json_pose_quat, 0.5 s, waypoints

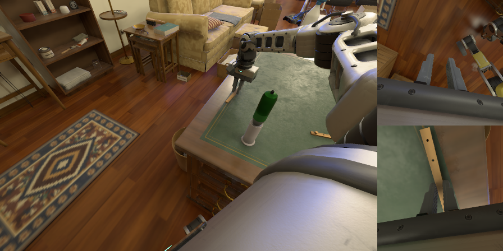R 467 -545 22, 0 1 -100, 95 32 1, 12. L 388 254 255, 0 -1 -100, -71 -71 1, 25. Base. Head -34 50. Camera 104 -43 463, 54 -36 -77, -55 -83 0
{"right": {"position": [0.467, -0.545, 0.022], "rotation": [0.001, -0.581, -0.814, -0.006], "gripper": 0.012}, "left": {"position": [0.388, 0.254, 0.255], "rotation": [0.004, 0.924, -0.383, -0.001], "gripper": 0.025}, "base": [0.000, 0.000, 0.000], "head": [-0.588, 0.872]}

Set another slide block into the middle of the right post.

{"right": {"position": [0.468, -0.545, 0.068], "rotation": [-0.004, -0.582, -0.813, -0.001], "gripper": 0.000}, "left": {"position": [0.388, 0.253, 0.255], "rotation": [0.004, 0.921, -0.390, -0.001]}}
